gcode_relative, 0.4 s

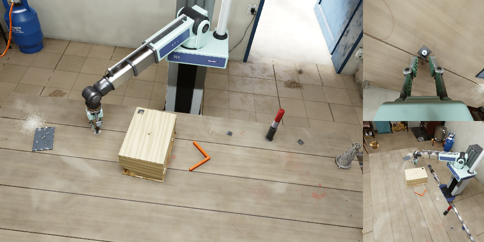R 556 -439 49, -1 -3 -100, 52 -85 2, 28. Base. Camera 1575 2 1339, -66 0 -75, -9 99 8

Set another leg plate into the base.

G91 G1 X-2.4 Y-1.4 Z0.2 A1.1 B0.2 C26.1 S24.6
